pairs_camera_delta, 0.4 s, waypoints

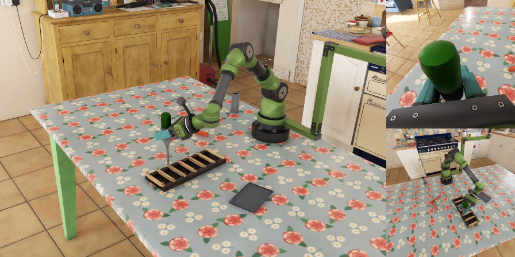R -116 17 1484, -80 24 54, 42 -42 80, 42. Camera 814, 2 -90 -43

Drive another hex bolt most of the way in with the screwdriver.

position x=+0 y=+5 z=+2 rotation rx=+0.0 ry=+0.1 rz=+0.0 grip=-10
